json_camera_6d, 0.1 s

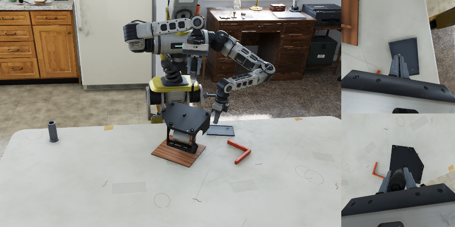R 101 -183 1579, -7 98 19, -99 -9 10, 30. L 238 40 1893, -15 85 50, 44 -39 81, 2. Base. Camera 1037, 3 -87 -49
{"right": {"position": [0.101, -0.183, 1.579], "rotation": [-0.118, 0.176, -0.977, -0.990, -0.092, 0.103], "gripper": 0.030}, "left": {"position": [0.238, 0.040, 1.893], "rotation": [-0.886, -0.343, 0.313, 0.438, -0.394, 0.808], "gripper": 0.002}, "base": [0.000, 0.000, 0.000]}

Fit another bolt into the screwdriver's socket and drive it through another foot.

{"right": {"position": [0.101, -0.184, 1.579], "rotation": [-0.118, 0.176, -0.977, -0.990, -0.092, 0.103], "gripper": 0.000}, "left": {"position": [0.229, 0.001, 1.855], "rotation": [-0.853, -0.499, 0.153, 0.368, -0.367, 0.854], "gripper": 0.000}, "base": [0.000, 0.000, 0.000]}
